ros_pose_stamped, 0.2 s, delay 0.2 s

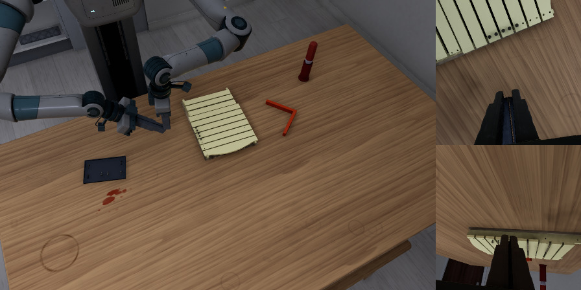R 567 -1 78, 27 74 -62, -94 34 0, 2. L 576 19 105, 0 0 -100, 94 -34 0, 14. Base. Camera 1363 -197 1133, -50 27 -82, 46 89 2
right_pose: {position: {x: 0.5674, y: -0.0006, z: 0.0778}, orientation: {x: -0.518, y: 0.735, z: 0.251, w: 0.358}}
right_gripper: {position: 0.0018}
left_pose: {position: {x: 0.5757, y: 0.0191, z: 0.1048}, orientation: {x: -0.817, y: -0.576, z: 0.000, w: 0.002}}
left_gripper: {position: 0.0137}
base: {forward: 0.0000, left: 0.0000, turn_left: 0.000}

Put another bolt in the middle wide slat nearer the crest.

right_gripper: {position: 0.0000}
left_pose: {position: {x: 0.5751, y: 0.0194, z: 0.1003}, orientation: {x: -0.817, y: -0.576, z: 0.000, w: 0.002}}
